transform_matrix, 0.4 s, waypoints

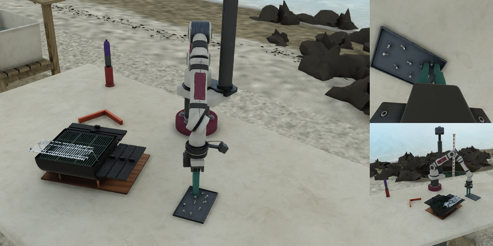R 343 268 15, 0 0 -100, -73 -68 0, 11. Camera 1178 902 839, -68 -55 -49, -64 77 1
matrix: 0.681 -0.732 -0.003 0.343 -0.732 -0.681 -0.002 0.268 -0.001 0.004 -1.000 0.015; gripper: 0.011

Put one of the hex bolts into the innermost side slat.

matrix: 0.681 -0.732 -0.002 0.343 -0.732 -0.681 -0.001 0.268 -0.001 0.003 -1.000 0.015; gripper: 0.014
